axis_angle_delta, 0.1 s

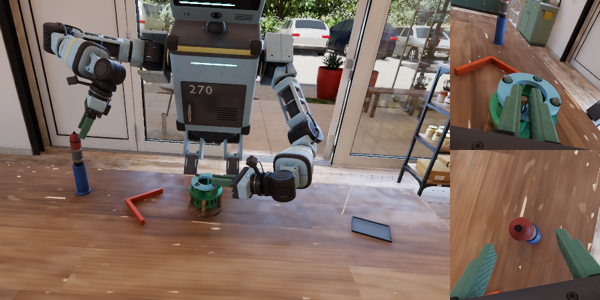R 422 -398 231, 22 -45 -87, -90 -43 0, 72. L 505 43 127, -38 -90 -20, -92 38 3, 10. Base. Camera 1282 64 609, -90 0 -44, -3 100 5

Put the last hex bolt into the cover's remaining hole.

right position: 0.0 0.0 0.0
left position: 0.0 0.0 0.2; rotation: 0.04 -1.00 0.00 0.5; gripper: 0.0
base: 0.0 0.0 0.0
